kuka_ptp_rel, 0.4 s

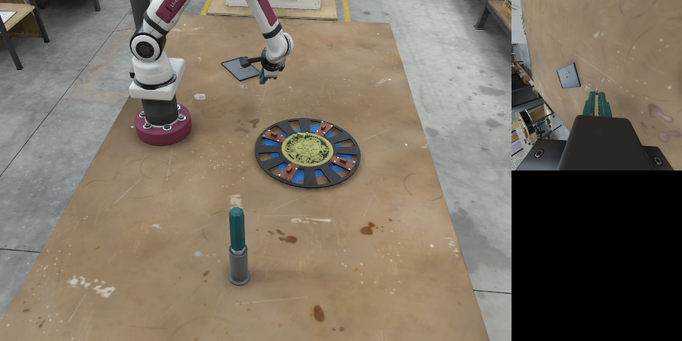R joints -4 34 118 32 62 -66, 292 166 858, -23 58 -78, 16 -77 -62, 6. Camera 385 -996 1563, -7 72 -69, 100 10 0

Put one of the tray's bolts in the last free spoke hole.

PTP_REL {A1 14.52, A2 2.60, A3 1.38, A4 6.87, A5 4.69, A6 9.40}
GRIP(0.0)
